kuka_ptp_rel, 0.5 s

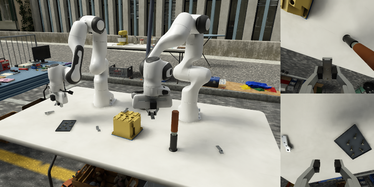R joints -76 -5 58 161 12 22 -6, 406 -489 118, 0 0 -100, 38 92 0, 30. L joints 11 -3 5 139 0 44 40, 523 233 228, 0 1 -100, -42 91 1, 17. Camera 1435 523 689, -87 -34 -35, -36 93 0

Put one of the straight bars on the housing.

R: PTP_REL {A1 -8.42, A2 10.43, A3 -12.12, A4 -4.36, A5 -24.33, A6 -1.89, A7 5.64}
L: PTP_REL {A1 6.99, A2 3.74, A3 7.13, A4 -0.68, A5 -0.37, A6 -3.14, A7 -2.33}
L: GRIP(7.5)
